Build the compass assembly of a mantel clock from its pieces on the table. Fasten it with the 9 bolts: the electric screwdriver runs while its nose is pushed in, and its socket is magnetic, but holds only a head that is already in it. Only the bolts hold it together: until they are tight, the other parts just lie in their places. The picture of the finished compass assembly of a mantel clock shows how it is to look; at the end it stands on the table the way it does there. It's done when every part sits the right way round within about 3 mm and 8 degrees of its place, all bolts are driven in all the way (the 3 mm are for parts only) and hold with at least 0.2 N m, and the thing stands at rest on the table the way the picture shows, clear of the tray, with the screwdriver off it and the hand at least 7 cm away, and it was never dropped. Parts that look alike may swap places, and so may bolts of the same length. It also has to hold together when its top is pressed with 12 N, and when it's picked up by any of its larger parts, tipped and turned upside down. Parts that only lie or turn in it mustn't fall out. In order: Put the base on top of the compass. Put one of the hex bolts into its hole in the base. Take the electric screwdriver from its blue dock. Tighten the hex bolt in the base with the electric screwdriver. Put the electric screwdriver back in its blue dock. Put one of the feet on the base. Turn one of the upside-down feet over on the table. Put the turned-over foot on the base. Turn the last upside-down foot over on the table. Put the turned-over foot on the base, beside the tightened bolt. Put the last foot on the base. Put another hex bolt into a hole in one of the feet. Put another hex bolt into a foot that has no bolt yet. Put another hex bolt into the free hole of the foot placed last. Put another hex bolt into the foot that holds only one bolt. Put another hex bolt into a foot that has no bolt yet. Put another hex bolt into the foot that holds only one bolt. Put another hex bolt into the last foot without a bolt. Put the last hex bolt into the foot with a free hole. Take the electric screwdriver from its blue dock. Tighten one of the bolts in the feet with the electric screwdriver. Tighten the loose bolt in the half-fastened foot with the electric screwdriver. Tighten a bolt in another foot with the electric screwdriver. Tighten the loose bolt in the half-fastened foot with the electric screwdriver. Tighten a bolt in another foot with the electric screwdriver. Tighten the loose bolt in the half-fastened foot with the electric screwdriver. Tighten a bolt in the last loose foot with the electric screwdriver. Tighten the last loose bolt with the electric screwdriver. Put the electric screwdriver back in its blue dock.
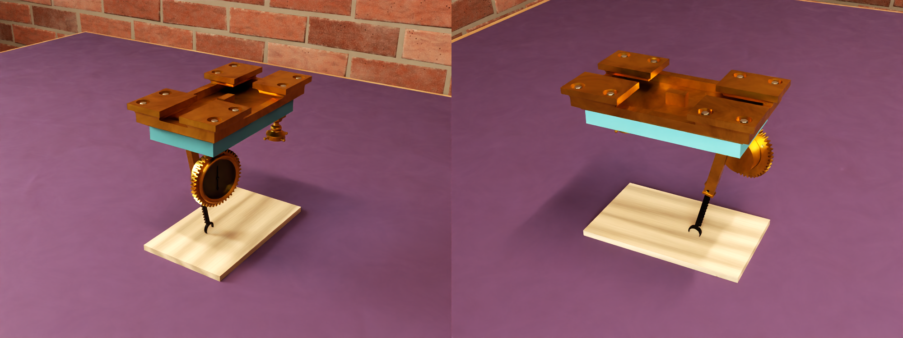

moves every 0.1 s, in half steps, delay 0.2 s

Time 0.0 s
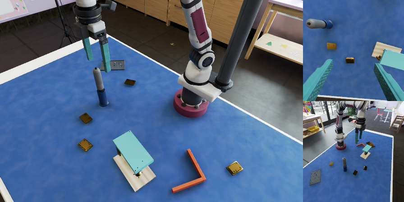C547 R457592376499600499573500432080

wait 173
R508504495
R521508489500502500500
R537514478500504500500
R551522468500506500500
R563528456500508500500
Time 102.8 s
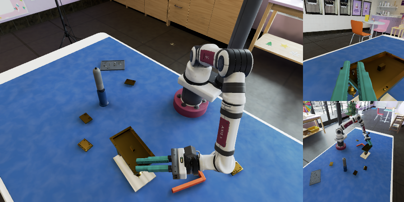C547 R489640315401517503503502600013

hold
hold
hold
hold
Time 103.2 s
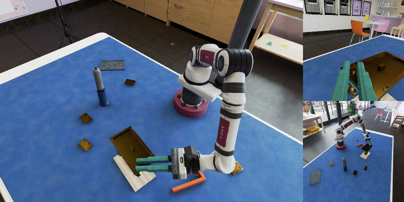C547 R489640315401517503503502600013

hold
hold
hold
hold
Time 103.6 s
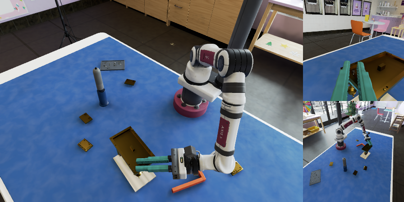C547 R489640315401517503503502600013

hold
hold
hold
hold
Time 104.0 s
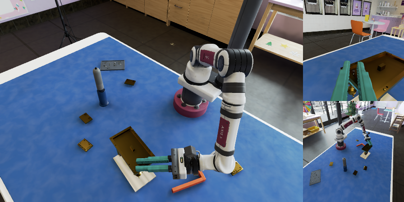C547 R489640315401517503503502600013

hold
hold
hold
hold
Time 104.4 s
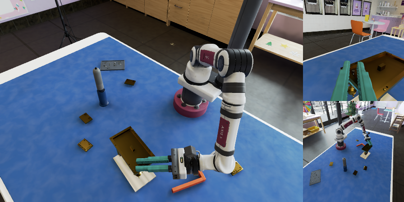C547 R489640315401517503503502600013

hold
hold
hold
hold
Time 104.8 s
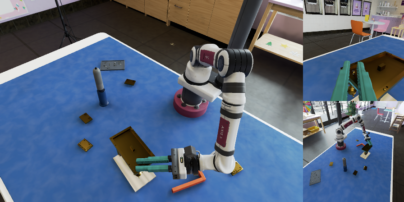C547 R489640315401517503503502600013

hold
hold
hold
hold
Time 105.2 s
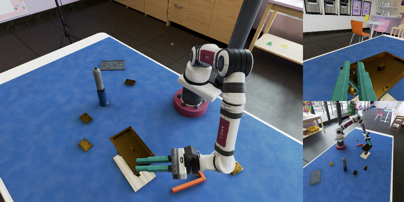C547 R489640315401517503503502600013

hold
hold
hold
hold
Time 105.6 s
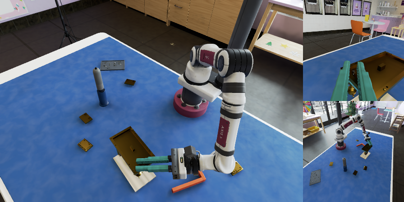C547 R489640315401517503503502600013

hold
hold
hold
hold
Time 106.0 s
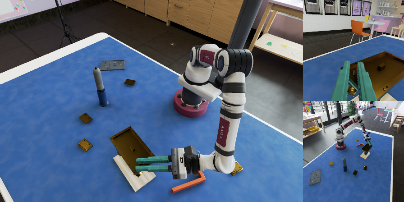C547 R489640315401517503503502600013

hold
hold
hold
hold
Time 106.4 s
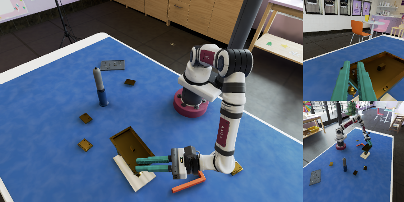C547 R489640315401517503503502600013

hold
hold
hold
hold
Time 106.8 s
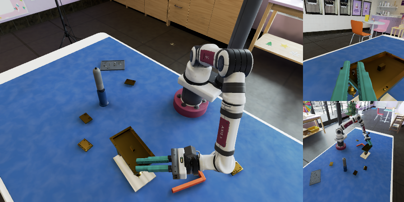C547 R489640315401517503503502600013

hold
hold
hold
hold
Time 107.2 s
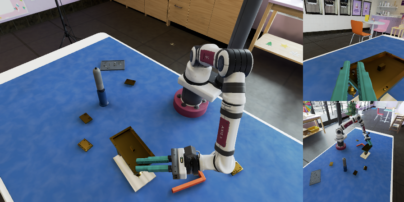C547 R489640315401517503503502600013

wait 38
R500498500
R500492500
R499482506498502499500
R492472516495506497500
R482466533487514494540
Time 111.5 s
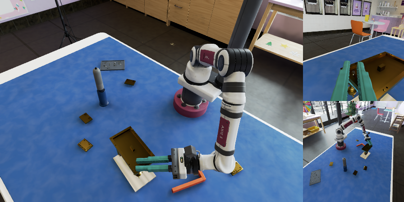C547 R489639315402517503503502600013

R470464552479524489540
R463464571473532486540
R460464586468538483540
R460464595465542481534
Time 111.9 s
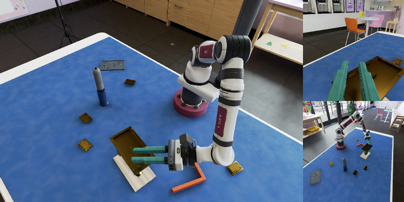C547 R485632323404524512516513598035

R460464595465542481500
R460468595465542481500
R459472592465542481500
R459476592466544479500
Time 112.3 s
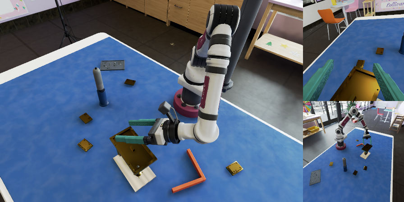C547 R476625342414542530545531584076

R461476589466544479500
R463478585465542481500
R463484585465542481500
R463490585465542481500
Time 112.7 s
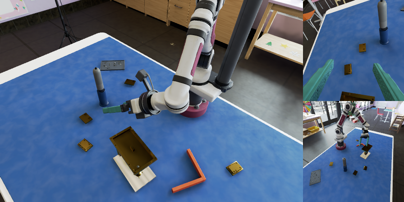C547 R468620360433563539572540557076

R464496584465542481500
R464500584465542481500
R461502584467542482500
R460500583467542482500
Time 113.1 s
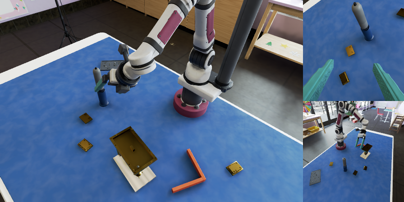C547 R460618377456582537590538522076

R461500582465542481500
R462500580465542481500
R460502579467542482500
R461504574468538483500
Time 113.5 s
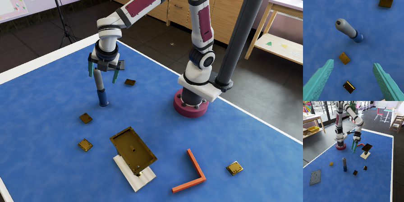C547 R452618394478595524596526486076

R463506567470534484500
R468504555475528487500
R477502540485520490500
R487500525492512495500
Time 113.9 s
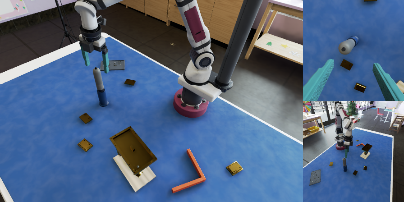C547 R444618409495600505590506457076

hold
hold
R500500500502500501500
hold
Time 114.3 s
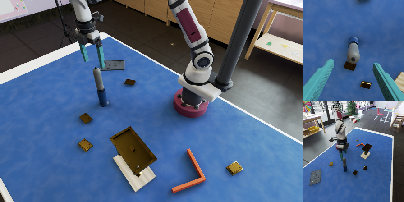C547 R441618413499600499587500450076

hold
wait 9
R500502500500500500474
R502506501
R502514501
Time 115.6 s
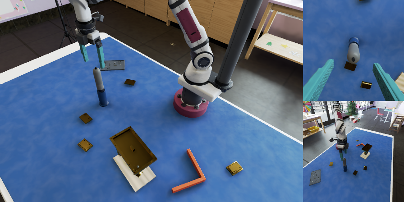C547 R441618413499600500587501450076

R501528503
R500546500500502500500
R500564500
R500576500
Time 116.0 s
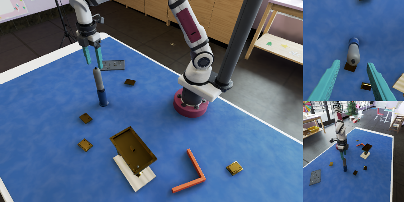C547 R441623413499600500587501450050

R500580500
R499578497
R501566498
R501550498
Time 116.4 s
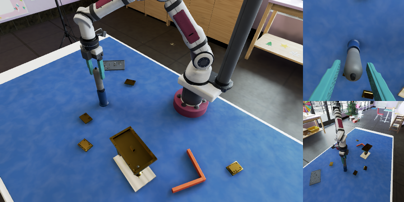C547 R441638413499600500586501449050

R500530500
R501514503
R501504503
hold
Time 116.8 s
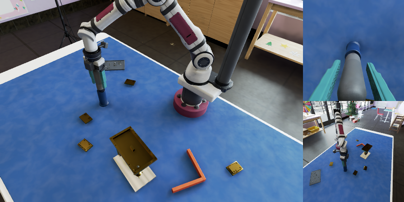C547 R441648413499600500586501449050

hold
R500500500500500500460
R500500500500500500460
R500500500500500500460
R500500500500500500465
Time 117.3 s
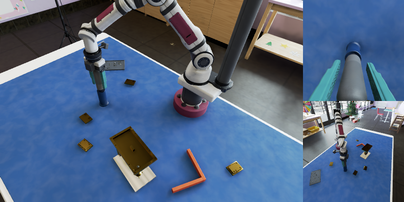C547 R442648413499600500586501449043

R500500500500500500500
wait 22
R500498500
R500490500
R500476500
R498454499
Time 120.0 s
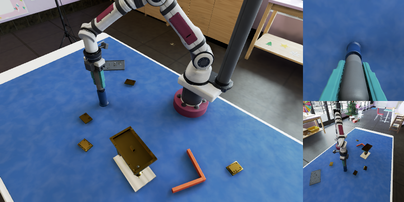C547 R441648413498600500586501449033

R498436496
R499420494
R503416492
R510420480
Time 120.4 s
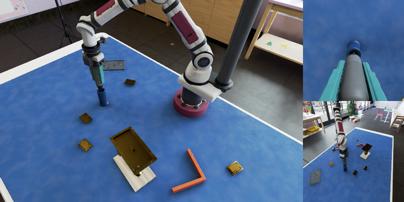C547 R441638413498600500586501449033

R518430464500502500500
R528442444
R537452429498504499500
R541458419
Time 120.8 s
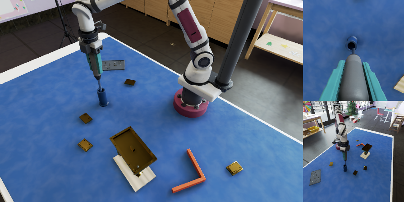C547 R444622408498600500586502449033

R542460418498504499500
R543464416
R542466413498502499500
R542468411498504499500
